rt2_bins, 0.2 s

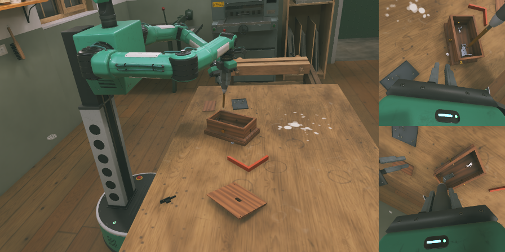R 575 82 284, -10 15 -98, 63 -75 -18, 35. L 549 255 190, 39 -45 -81, -70 -71 6, 15. Base. Camera 738 -1306 801, -23 85 -48, 97 21 -10

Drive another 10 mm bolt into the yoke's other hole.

0 119 122 110 110 113 128 254 135 162 109 138 155 153 229 128 128 128
